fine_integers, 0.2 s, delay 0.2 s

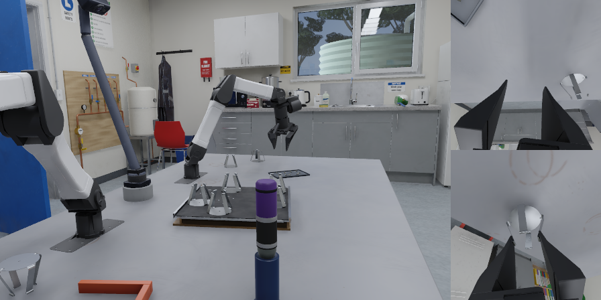R 204 -729 90, 20 -14 -97, 58 82 0, 43. L 382 584 92, 2 41 -91, -97 24 9, 60. Camera 672 -941 344, -34 93 -16, 94 34 -3
20431,-72911,9043,8784,27749,-1035,4268,38231,58433,9160,-17171,22455,4652,5965

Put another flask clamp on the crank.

20433,-72913,9042,8778,27740,-1055,3268,32055,64226,8616,-20559,19139,5676,5966
